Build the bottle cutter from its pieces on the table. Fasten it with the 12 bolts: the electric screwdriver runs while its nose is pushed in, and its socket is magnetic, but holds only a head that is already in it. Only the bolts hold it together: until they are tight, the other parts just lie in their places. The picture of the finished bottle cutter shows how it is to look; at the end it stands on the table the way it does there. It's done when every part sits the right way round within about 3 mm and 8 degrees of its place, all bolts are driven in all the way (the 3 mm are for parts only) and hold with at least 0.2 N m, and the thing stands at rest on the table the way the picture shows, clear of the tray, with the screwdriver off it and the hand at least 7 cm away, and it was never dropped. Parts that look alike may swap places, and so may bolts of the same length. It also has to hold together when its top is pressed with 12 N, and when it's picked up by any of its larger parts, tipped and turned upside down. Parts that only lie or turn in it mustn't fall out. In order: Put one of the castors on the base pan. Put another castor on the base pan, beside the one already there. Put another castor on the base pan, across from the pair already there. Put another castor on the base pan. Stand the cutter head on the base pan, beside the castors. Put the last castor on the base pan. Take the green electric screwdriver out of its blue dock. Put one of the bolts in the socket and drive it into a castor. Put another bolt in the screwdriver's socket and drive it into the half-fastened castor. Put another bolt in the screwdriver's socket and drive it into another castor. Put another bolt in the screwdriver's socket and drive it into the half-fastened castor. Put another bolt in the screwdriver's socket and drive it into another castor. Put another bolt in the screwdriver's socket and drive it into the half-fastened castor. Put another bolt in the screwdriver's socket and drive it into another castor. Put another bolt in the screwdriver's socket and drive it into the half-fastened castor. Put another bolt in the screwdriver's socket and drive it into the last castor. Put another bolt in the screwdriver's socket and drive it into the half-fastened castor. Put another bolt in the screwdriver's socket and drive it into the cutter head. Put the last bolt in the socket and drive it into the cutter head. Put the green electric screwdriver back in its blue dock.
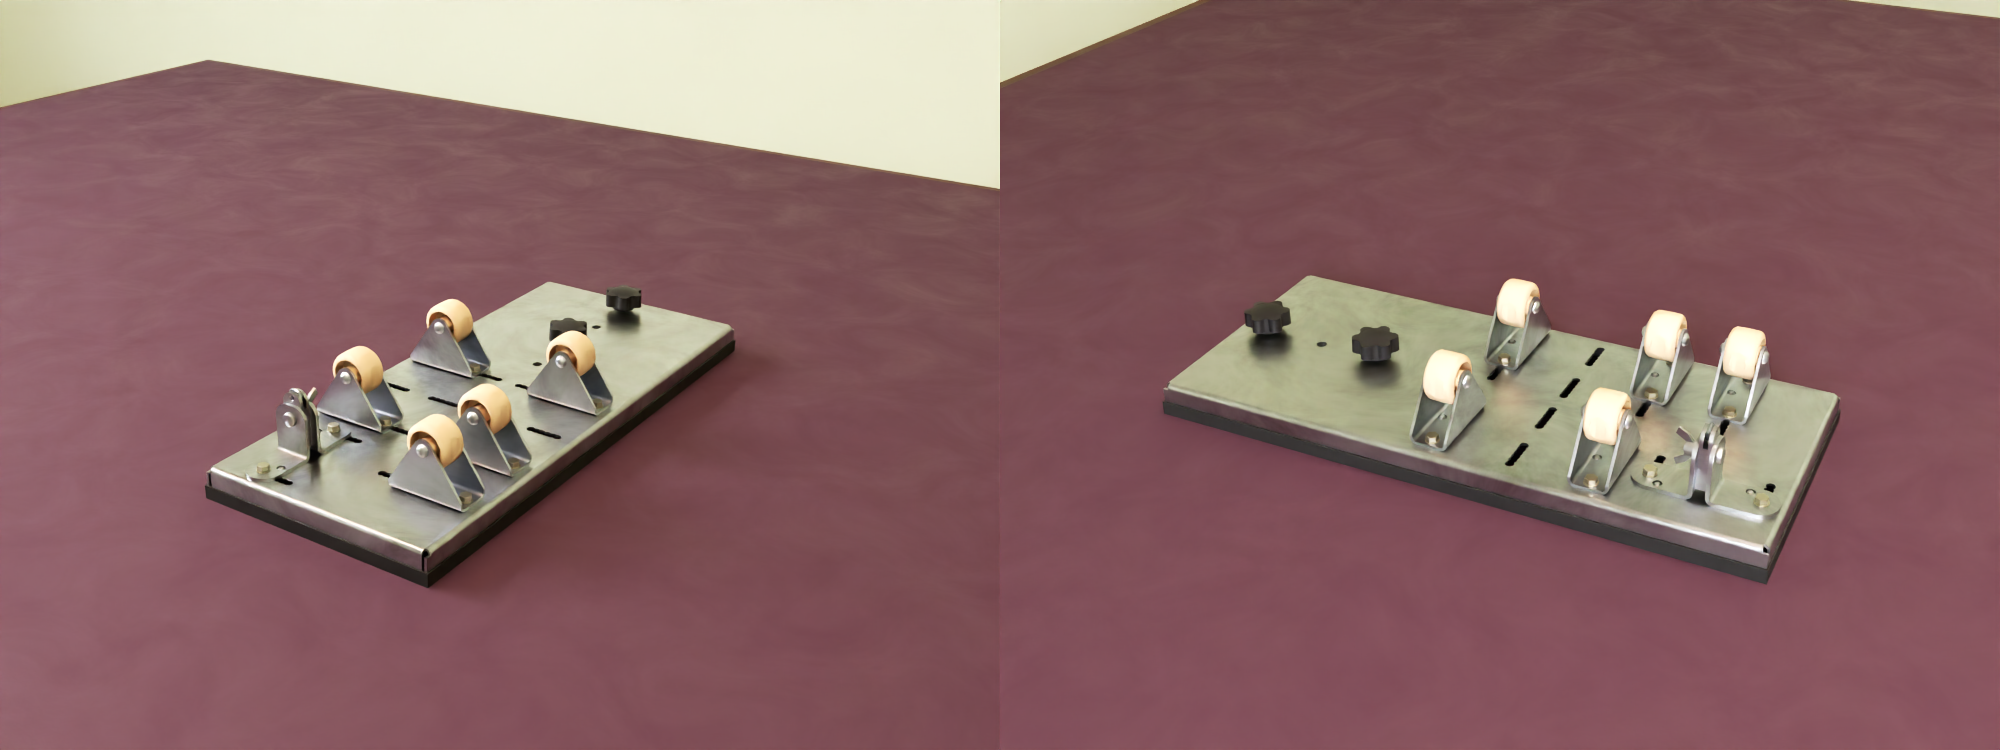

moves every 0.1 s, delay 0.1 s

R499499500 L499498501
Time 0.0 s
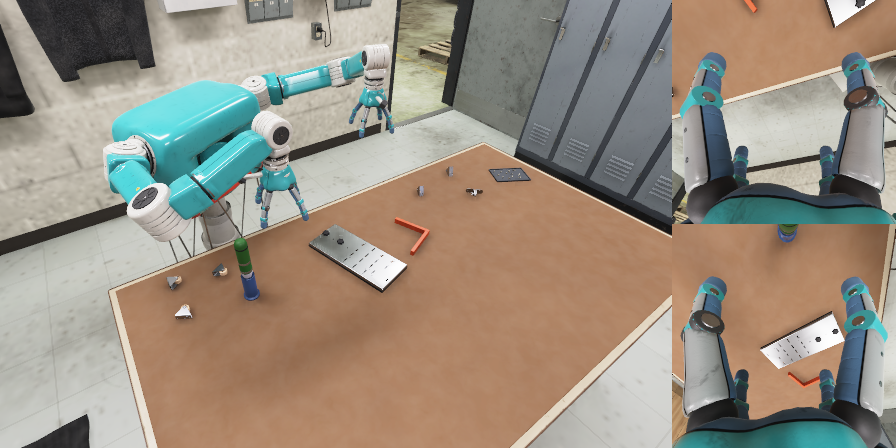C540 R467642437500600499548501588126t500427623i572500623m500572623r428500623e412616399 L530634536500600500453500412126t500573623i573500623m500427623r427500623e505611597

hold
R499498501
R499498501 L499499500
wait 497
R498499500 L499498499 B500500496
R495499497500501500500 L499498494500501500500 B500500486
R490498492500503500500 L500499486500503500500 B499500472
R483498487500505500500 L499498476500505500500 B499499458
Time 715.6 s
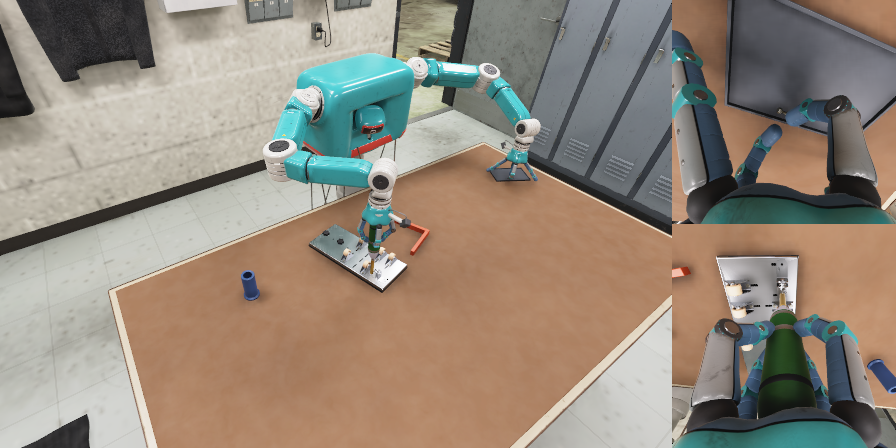C540 R529678448496600499400496494028t500479621i522500622m500520623r481500622e464630475 L686716586494599488540513591011t500512611i593500611m500488611r404500609e658635651

R499476501m502457462 L499505501498502500500
R500482501m502457462 L499503500
R500488501m502457462 L499502501t500498500i503500497m500503500
R500491501m502457462 Lt500496501m500504501
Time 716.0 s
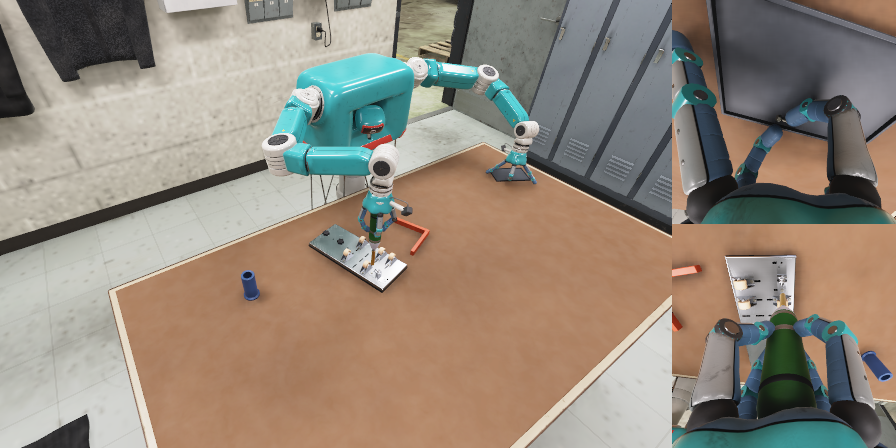C540 R529668448496600499400496494028t500479621i522500622m500520623r481500622e465625475 L686719586492598484545518588010t500512611i593500611m500489610r404500609e657637652

R500493501m502457462 Lt500496501
R500495501m502457462 Lt500496501m500504501
Rm502457462 Lt500496500m500504501
Rm502457462 Lt500496500i503500497
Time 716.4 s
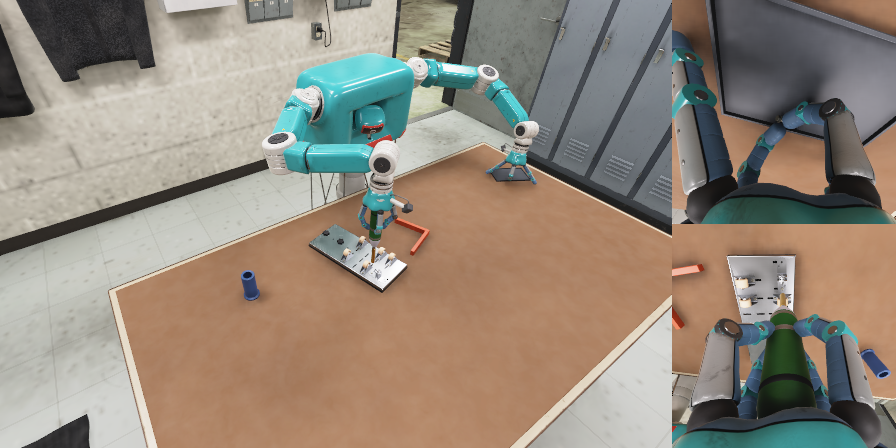C540 R529666448496600499400496494028t500479621i522500622m500520623r481500622e465625475 L686719586492598484545518588001t500507611i593500611m500493610r404500609e657637652

Rm502457462 Lt500499499m500500501
Rm502457462r541501464 Lt500497497i502500498m500504497r502500502
Rm502457462r541501464 Lt500496496i499500501m500506495r505500504
Rm502457462r541501464 Lt500495496i497500502m500507495
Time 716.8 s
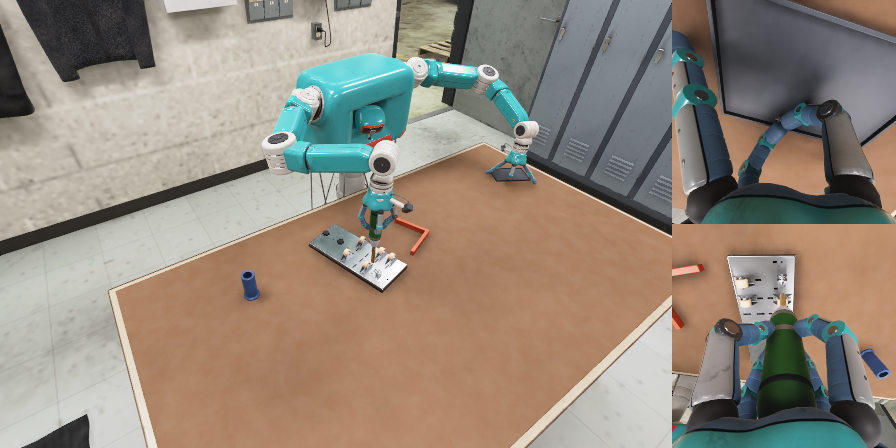C540 R529666448496600499400496494028t500479621i522500622m500520623r481500622e465625475 L686719586492598484545518588000t500506611i593500612m500494610r404500609e657637652

Rm502457462r541501464 Lt500494496i496500503m500508495r505500504
Rm502457462r541501464 Li496500503r505500504
Ri457501461m502457462r541501464 Lt500494495i494500504r505500504
Ri457501461m502457462r541501464 L499501501m500509494r506500504
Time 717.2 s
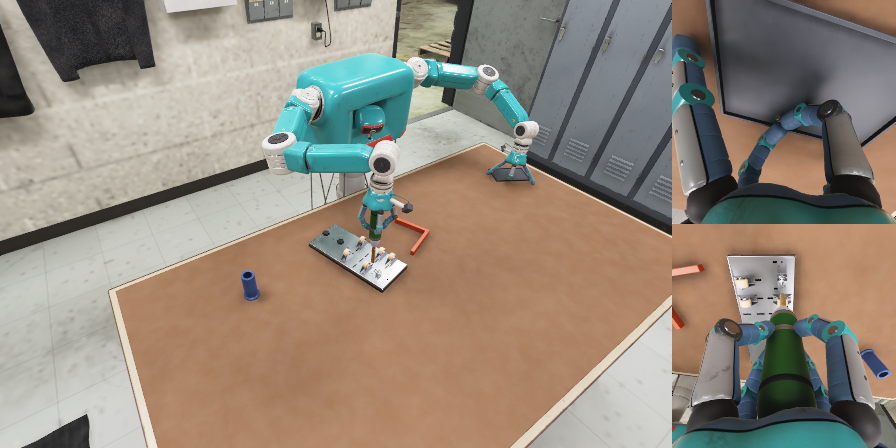C540 R529666448496600499400496494028t500479621i522500622m500520623r481500622e465625475 L686719586492598484545518588000t500506611i589500615m500494610r410500613e657637652

Ri457501461m502457462r541501464 Li495500503r506500504
Ri457501461m502457462r541501464 L499500503503500499500i494500504
Ri457501461m502457462r541501464 L499499505505500498500r505500503
Ri457501461m502457462r541501464 L499499507506500497500m500508495
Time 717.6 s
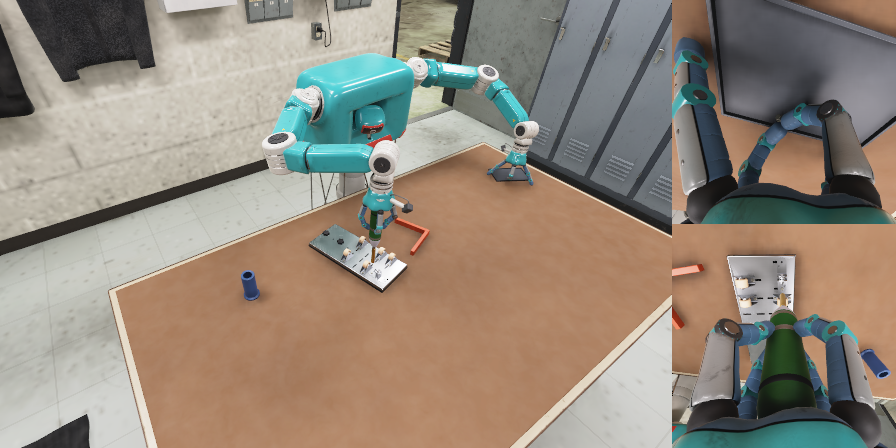C540 R529666448496600499400496494028t500479621i522500622m500520623r481500622e465625475 L686719586493599485545516588000t500506611i586500616m500495610r414500617e658637652

Ri457501461m502457462r541501464 L499499509507500496500
Ri457501461m502457462r541501464 L500500509507500496500i497500501r505500503
Ri457501461m502457462r541501464 L500501509506500497500i498500501m500507495
Ri457501461m502457462r541501464 L500501508505500498500i497500501r504500502
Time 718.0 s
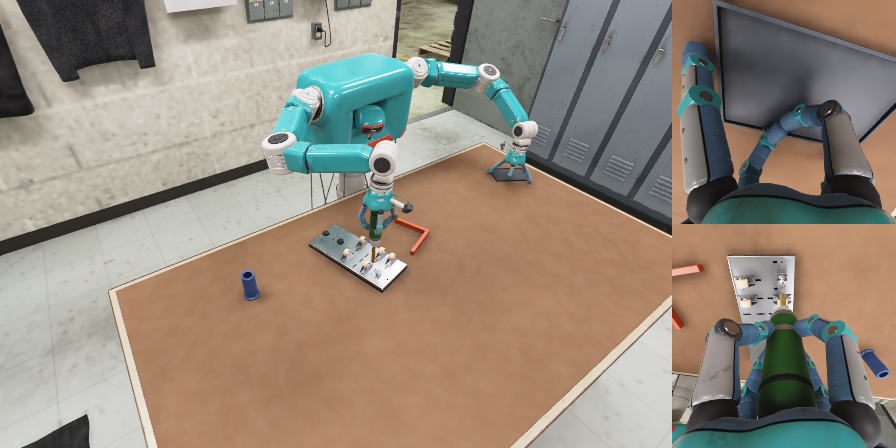C540 R529666448496600499400496494028t500479621i522500622m500520623r481500622e465625475 L686718588497600494545506589000t500505610i584500618m500496609r416500618e658636651

Ri457501461m502457462r541501464 L500500507504500498500i496500502r503500502
Ri457501461m502457462r541501464 Lt500496497i499500501m500505496r501500500
Ri457501461m502457462r541501464 Lt500501499i504500498m500499499r494500496
Ri457501461m502457462r541501464 Lt500505501i507500495m500494502r493500495
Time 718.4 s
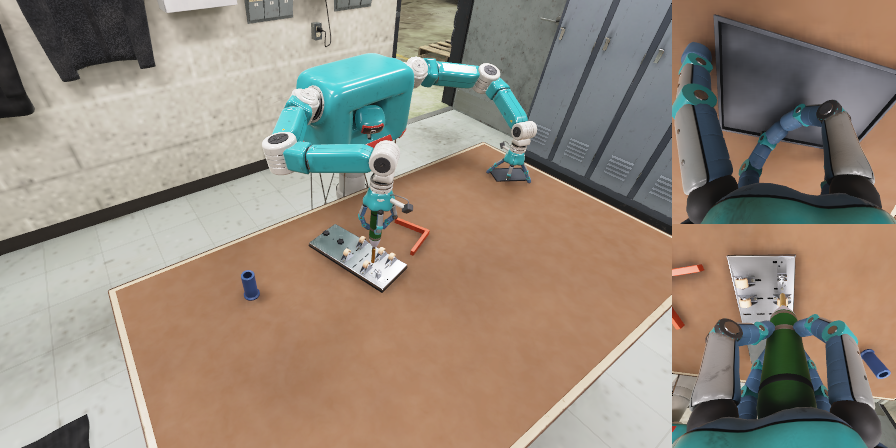C540 R529667448496600499400496494028t500479621i522500622m500520623r481500622e465625475 L686718590500600499545501589000t500505610i583500618m500496609r416500618e658635650

Ri457501461m502457462r541501464 Lt500505501i511500491m500494502r493500495
R499496501i457501461m502457462r541501464 Lt500504501i512500491r490500492
Ri457501461m502457462r541501464 L499499501m500497501r493500494
Ri457501461m502457462r541501464 L499500501i504500497
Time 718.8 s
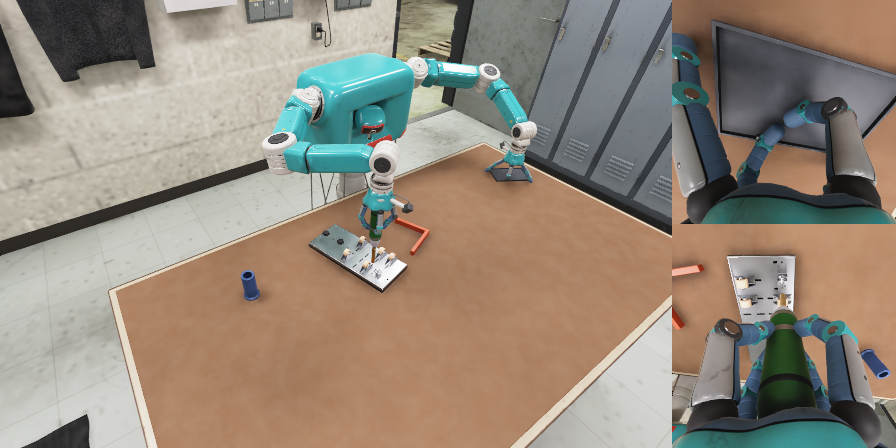C540 R529666448496600499400496494028t500479621i522500622m500520623r481500622e465625475 L686719591500600500545500589006t500510611i592500611m500491611r409500612e658635650

Ri457501461m502457462r541501464 L500501501t500498500m500502500
Ri457501461m502457462r541501464 Lt500496500m500504500
Ri457501461m502457462r541501464
Ri457501461m502457462r541501464 Lt500496501m500504501
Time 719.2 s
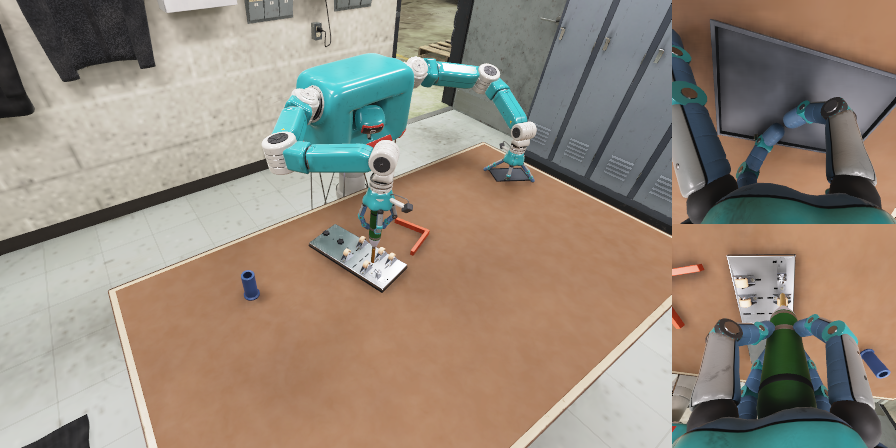C540 R529666448496600499400496494028t500479621i522500622m500520623r481500622e465625475 L686719591500600499545500589003t500508610i597500608m500492610r404500608e658636650

Ri457501461m502457462r541501464 Lt500496501m500504501
Ri457501461m502457462r541501464 Lt500500501m500501500
Ri457501461m502457462r541501464 Lt500497498i498500502m500506497r502500502
Ri457501461m502457462r541501464 Lt500494495i495500504m500510493r504500504
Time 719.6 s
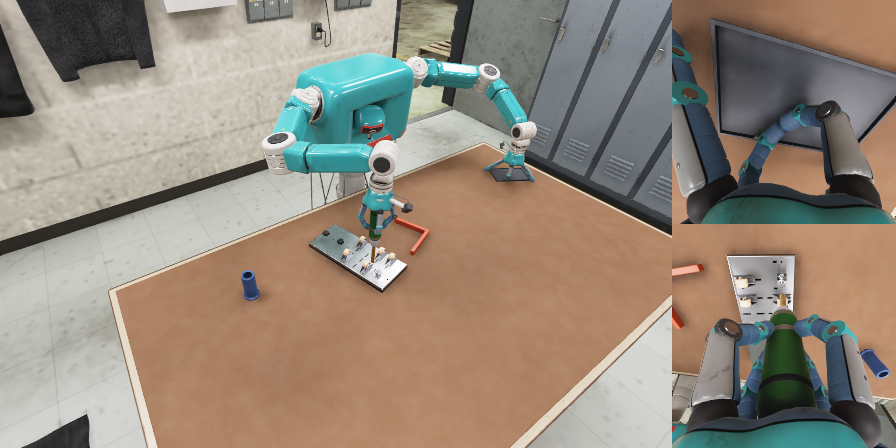C540 R529666448496600499400496494028t500479621i522500622m500520623r481500622e465625475 L686719590500600499545501589000t500505611i597500608m500494611r404500608e658635650

Ri457501461m502457462r541501464 Li495500504m500510493r505500504
Ri457501461m502457462r541501464 Li495500504r505500504
Ri457501461m502457462r541501464 Li495500504r505500504
Ri457501461m502457462r541501464 Li495500504r505500504
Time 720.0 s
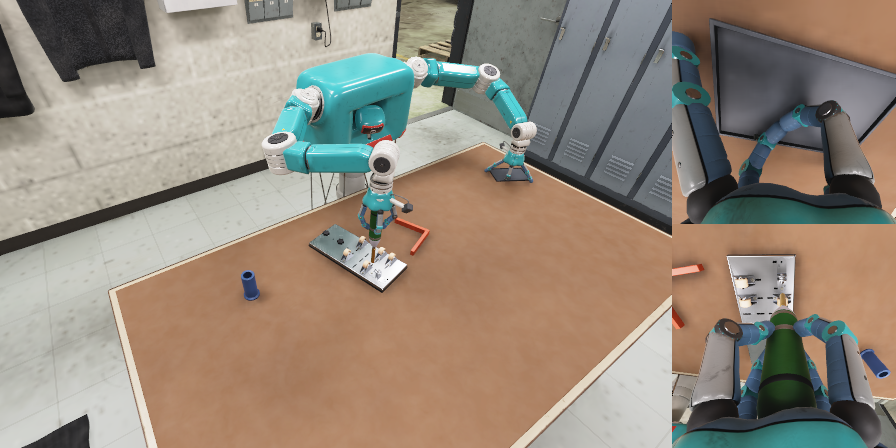C540 R529666448496600499400496494028t500479621i522500622m500520623r481500622e465625475 L686719590500600499545500589000t500504610i591500613m500495610r409500613e658636650

Ri457501461m502457462r541501464 Li494500504r506500504
Ri457501461m502457462r541501464
Ri457501461m502457462r541501464 Li494500504r506500504
Ri457501461m502457462r541501464 L499498501
Ri457501461m502457462r541501464 L499495501
Ri457501461m502457462r541501464 L500490501i494500504r506500504
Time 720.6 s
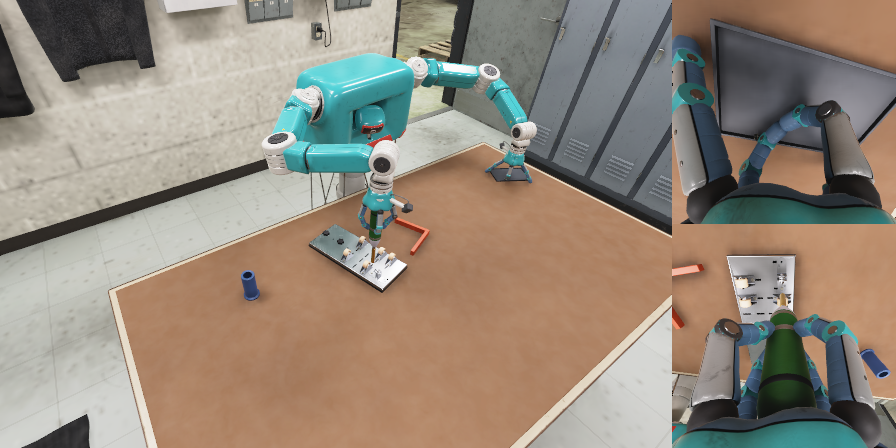C540 R529666448496600499400496494028t500479621i522500622m500520623r481500622e465625475 L686719591500600500545500589000t500504610i588500615m500495610r412500615e658635650

Ri457501461m502457462r541501464 L500485501i494500503r506500503
Ri457501461m502457462r541501464 L500484501i495500503r504500503
Ri457501461m502457462r541501464 L499487501i496500502r504500502
Ri457501461m502457462r541501464 L499491500i495500502r503500502
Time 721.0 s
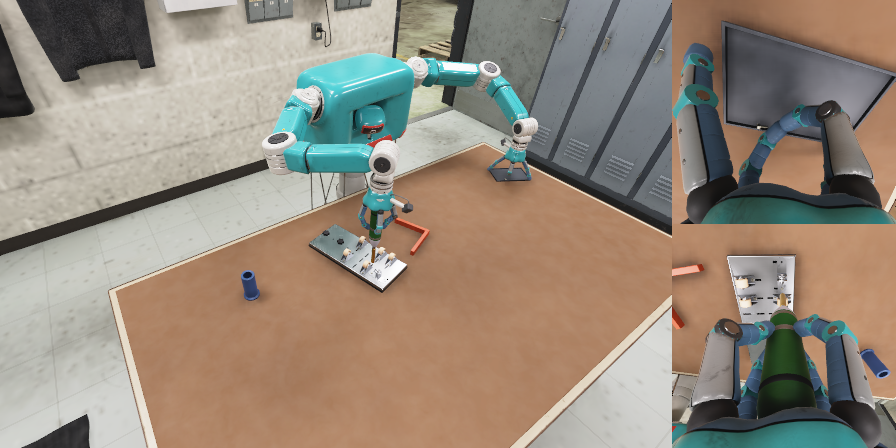C540 R529666448496600499400496494028t500479621i522500622m500520623r481500622e465625475 L686714591500600500545500589000t500504610i581500619m500495610r418500619e658633652

Ri457501461m502457462r541501464 L500493500i497500501r500500499
Ri457501461m502457462r541501464 Li497500501r501500500
Ri457501461m502457462r541501464 L499497501i498500501
Ri457501461m502457462r541501464 Lr503500501
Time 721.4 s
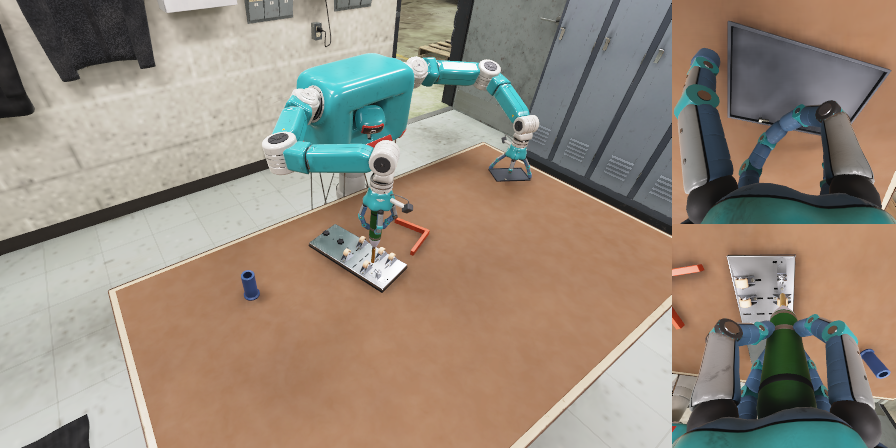C540 R529666448496600499400496494028t500479621i522500622m500520623r481500622e465625475 L686712591500600500545500589000t500504610i577500621m500495610r421500620e658632652

Ri457501461m502457462r541501464 Lr504500502
Ri457501461m502457462r541501464
Ri457501461m502457462r541501464 Lr502500501
Ri457501461m502457462r541501464
Ri457501461m502457462r541501464
Ri457501461m502457462r541501464
Ri457501461m502457462r541501464 Li501500500m500509494r499500499
Ri457501461m502457462r541501464 L500499500t500498498i507500496m500504496r492500496
Ri457501461m502457462r541501464 L500500500t500504500i512500494m500497499r486500492
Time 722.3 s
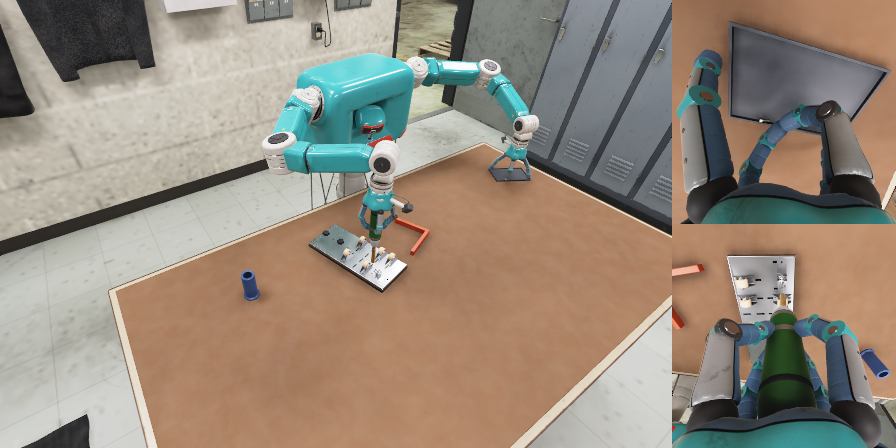C540 R529666448496600499400496494028t500479621i522500622m500520623r481500622e465625475 L686712591500600500545500589000t500504610i576500622m500495611r425500622e658632652

Ri457501461m502457462r541501464 L499501501t500507501i515500491m500493501r482500489
Ri457501461m502457462r541501464 Li513500491
Ri457501461m502457462r541501464 Li507500495r491500493
Ri457501461m502457462r541501464 Lt500502500i504500497
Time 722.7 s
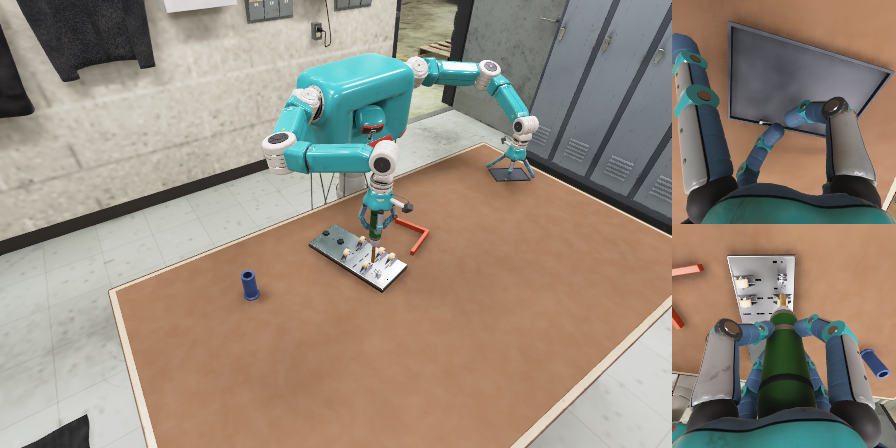C540 R529666448496600499400496494028t500479621i522500622m500520623r481500622e465625475 L686713591500600500545500589007t500511611i591500613m500490611r407500611e658632652

Ri457501461m502457462r541501464 Lm500499500r498500498
Ri457501461m502457462r541501464 Li504500497r497500497
Ri457501461m502457462r541501464 Lr497500497
Ri457501461m502457462r541501464
Ri457501461m502457462r541501464
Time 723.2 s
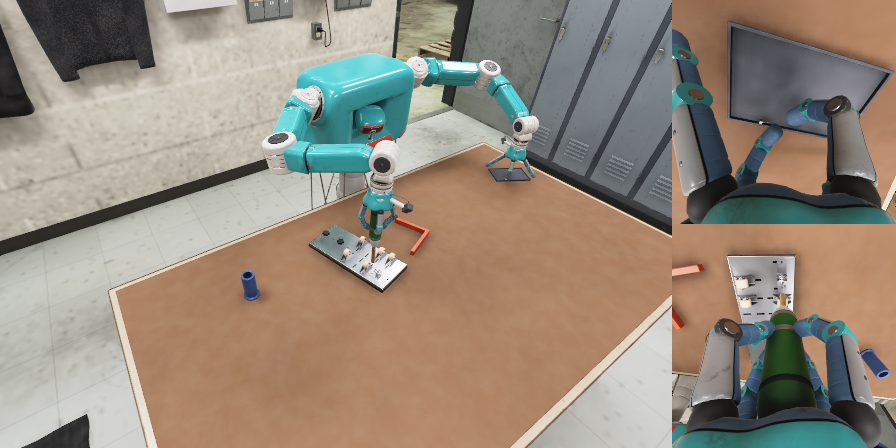C540 R529666448496600499400496494028t500479621i522500622m500520623r481500622e465625475 L686713591500600500545500589010t500512611i595500610m500488611r406500610e658632652

Ri457501461m502457462r541501464 Li501500499r498500498
Ri457501461m502457462r541501463
Ri457501461m502457462r541501463
Ri457501461m502457462r541501464
Ri457501461m502457462r541501464 Lr498500498
Ri457501461m502457462r541501463
Ri457501461m502457462r541501463
Ri457501461m502457462r541501463 Lr498500498
Ri457501461m502457462r541501463
Ri457501461m502457462r541501463
Ri457501461m502457462r541501463 Lr498500498
Ri457501461m502457462r541501463
Ri457501461m502457462r541501463 Lr498500498
Ri457501461m502457462r541501463 Lr498500498
Ri457501461m502457462r541501463
Ri457501461m502457462r541501463
Ri457501461m502457462r541501463 Lr496500497
Ri457501461m502457462r541501463
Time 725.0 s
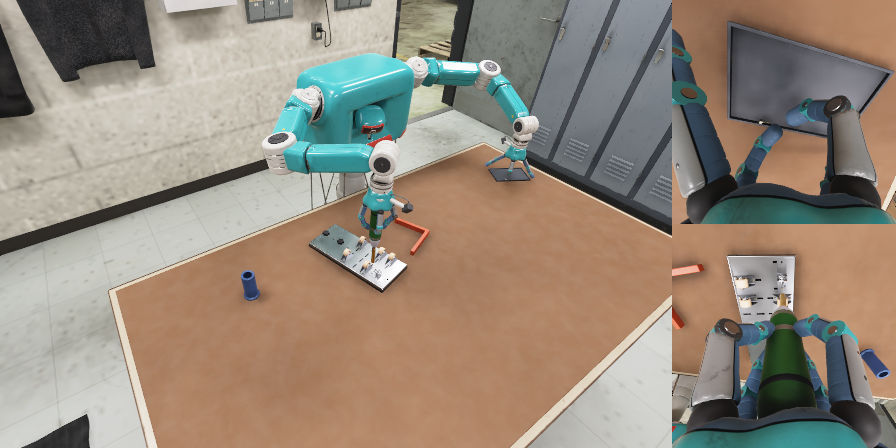C540 R529666448496600499400496494028t500479621i522500622m500520623r481500622e465625475 L686713591500600500545500589010t500512611i596500608m500488611r410500614e658632652

Ri457501461m502457462r541501463
Ri457501461m502457462r541501463 Lr497500497
Ri457501461m502457462r541501463 Lr497500497
Ri457501461m502457462r541501463 Lr497500497
Ri457501461m502457462r541501463 Lr498500498
Ri457501461m502457462r541501463
Ri457501461m502457462r541501463
Ri457501461m502457462r541501463 Lr498500498
Ri457501461m502457462r541501463 Lr496500496
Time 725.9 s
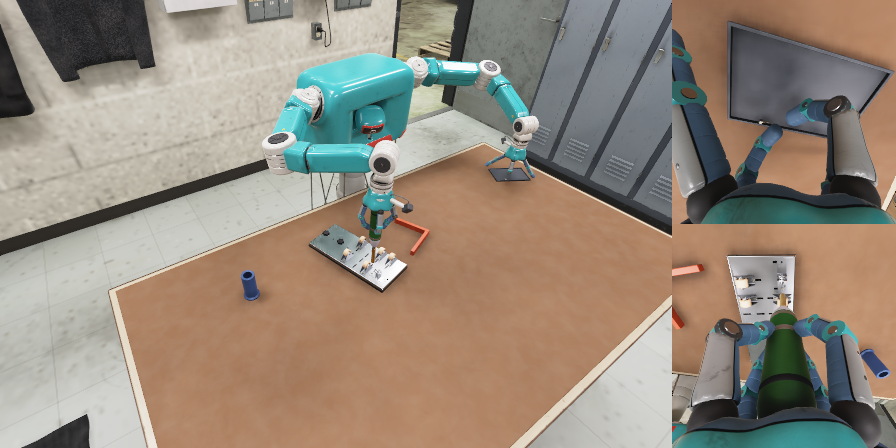C540 R529666448496600499400496494028t500479621i522500622m500520623r481500622e465625475 L686713591500600500545500589010t500512611i596500608m500488611r408500612e658632652

Ri457501461m502457462r541501463
Ri457501461m502457462r541501463
Ri457501461m502457462r541501463
Ri457501461m502457462r541501463
Ri457501461m502457462r541501463
Ri457501461m502457462r541501463
Ri457501461m502457462r541501463
Ri457501461m502457462r541502463
Ri457501461m502457462r541502463
Ri457501461m502457462r541502463
Ri457501461m502457462r541502463
Ri457501461m502457462r541502463
Ri457501461m502457462r541502463
Ri457501461m502457462r541502463
Ri457501461m502457462r541502463
Ri457501461m502457462r541502463
Ri457502461m502457462r541502463
Ri457502461m502457462r541502463
Ri457502461m502457462r541502463
Ri457502461m502457462r541502463
Ri457502461m502457462r541502463
Ri457502461m502457462r541502463
Ri457502461m502457462r541502463
Ri457502461m502457462r541502463
Ri457502461m502457462r541502463
Ri457502461m502457462r541502463
Ri457502461m502457462r541502463
Ri457502461m502456462r541502463
Ri457502461m502456462r541502463
Ri457502461m502456462r541502463
Ri457502461m502456462r541502463
Ri457502461m502456462r541502463
Ri457502461m502456462r541502463
Ri457502461m502456461r541502463
Ri457502461m502456461r541502463
Ri457502461m502456461r541502463
Ri457502461m502456462r541502463
Ri457502461m502456461r541502463
Ri457502461m502456461r541502463
Ri457502461m502456461r541502463
Ri457502461m502456461r541502463
Ri457502461m502456461r541502463
Ri457502461m502456461r541502463
Ri457502461m502456461r541502463
Ri457502461m502456461r541502463
Ri457502461m502456461r541502463
Ri457502461m502456461r541502463
Ri457502461m502456461r541502463
Ri457502461m502456461r541502463
Ri457502461m502456461r541502463
Ri457502461m502456461r541502463
Ri457502461m501456461r541502463
Ri457502461m501456461r541502463
Ri457502461m501456461r541502463
Ri457502461m501456461r541502463
Ri457502461m501456461r541502463
Ri457502461m501456461r541502463
Ri457502461m501456461r541502463
Ri457502461m501456461r541502463
Ri457502461m501456461r541502463
Ri457502461m501456461r541502463
Ri457502461m501456461r541502463
Ri457502461m501456461r541502463
Ri457502461m501456461r541502463
Ri457502461m501456461r541502463
Ri457502461m501456461r541502463
Ri457502461m501456461r541502463
Ri457502461m501456461r541502463
Ri457502461m501456461r541502463
Ri457502461m501456461r541502463
Ri457502461m501456461r541502463
Ri457502461m501456461r541502463
Ri457502461m501456461r541502463
Ri457502461m501456461r541502463
Ri457502461m501456461r541502463
Ri457502461m501456461r541502463
Ri457502461m501456461r541502463
Ri457502461m501456461r541502463
Ri457502461m501456461r541502463
Ri457502461m501456461r541502463
Ri457502461m501456461r541502463
Ri457502461m501456461r541502463
Ri457502461m501456461r541502463
Ri457502461m501456461r541502463
Ri457502461m501456461r541502463
Ri457502461m501456461r541502463
Ri457502461m501456461r541502463
Ri457502461m501456461r541502463
Ri457502461m501456461r541502463
Ri457502461m501456461r541502463
Ri457502461m501456461r541502463
Ri457502461m501456461r541502463
Ri457502461m501456461r541502463
Ri457502461m501456461r541502463
Ri457502461m501456461r541502463
Ri457502461m501456461r541502463
Ri457502462m501456461r541502463
Rt500529481i457502462m501456461r541502463
Ri457502462m501456461r541502463
Ri457502461m501456461r541502463
Ri457502461m501456461r541502463
Ri457502461m501456461r541502463
Ri457502462m501456461r541502463
Ri457502462m501456461r541502463
Ri457502462m501456461r541502463
Ri457502462m501456461r541502463
Ri457502462m501456461r541502463
Ri457502462m501456461r541502463
Ri457502462m501456461r541502463
Ri457502462m501456461r541502463
Ri457502462m501456461r541502463
Ri457502462m501456461r541502463
Ri457502462m501456461r541502463
Ri457502462m501456461r541502463
Ri457502462m501456461r541502463
Ri457502462m501456461r541502463
Ri457502462m501456461r541502463
Ri457502462m501456461r541502463
Ri457502462m501456461r541502463
Ri457502462m501456461r541502463
Ri457502462m501456461r541502463
Ri457502462m501456461r541502463
Ri457502462m501456461r541502463
Ri457502462m501456461r541502463
Ri457502462m501456461r541502463
Ri457502462m501456461r541502463
Ri457502462m501456461r541502463
Ri457502462m501456461r541502463
Ri457502462m501456461r541502463
Ri457502462m501456461r541502463
Ri457502462m501456461r541502463
Ri457502462m501456461r541502463
Ri457502462m501456461r541502463
Ri457502462m501456461r541502463
Ri457502462m501456461r541502463
Ri457502462m501456461r541502463
Ri457502462m501456461r541502463
Ri457502462m501456461r541502463
Ri457502462m501456461r541502463
Ri457502462m501456461r541502463
Ri457502462m501456461r541502463
Ri457502462m501456461r541502463
Ri457502462m501456461r541502463
Ri457502462m501456461r541502463
Ri457502462m501456461r541502463
Ri457502462m501456461r541502463
Ri457502462m501456461r541502463
Ri457502462m501456461r541502463
Ri457502462m501456461r541502463
Ri457502462m501456461r541502463
Ri457502462m501456461r541502463
Ri457502462m501456461r541502463
Ri457502462m501456461r541502463
Ri457502462m501456461r541502463
Ri457502462m501456461r541502463
Ri457502462m501456461r541502463
Ri457502462m501456461r541502463
Ri457502462m501456461r541502463
Ri457502462m501456461r541502463
Ri457502462m501456461r541502463
Ri457502462m501456461r541502463
Ri457502462m501456461r541502463
Ri457502462m501456461r541502463
Ri457502462m501456461r541502463 L499499499t500502500m500498500
Ri457502462m501456461r541502463 L495500494
Ri457502462m501456461r541502463 L490501488
Ri457502462m501456461r541502463 L488502486
Ri457502462m501456461r541502463 L490503488
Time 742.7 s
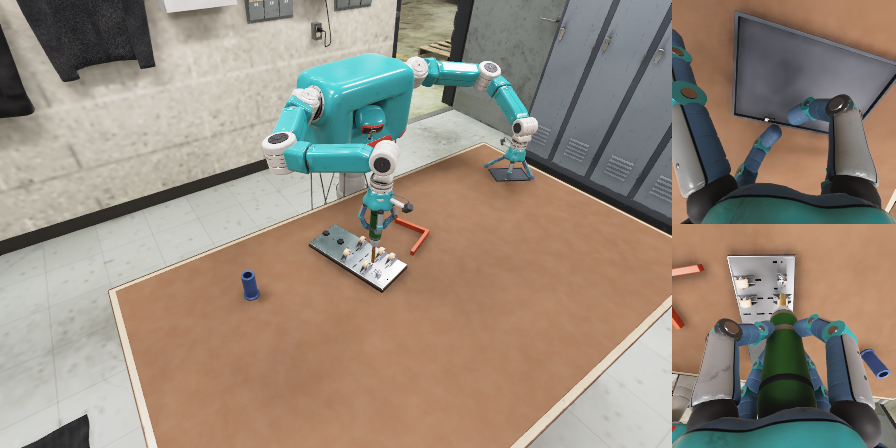C540 R529666448496600499400496494028t500479621i522500622m500520623r481500622e465625475 L684714588500600500545500589013t500514611i596500608m500487611r408500612e658633650

Ri457502462m501456461r541502463 L494504493
Ri457502462m501456461r541502463 L497505497
Ri457502462m501456461r541502463 L499506500
Ri457502462m501456461r541502463 L500506502
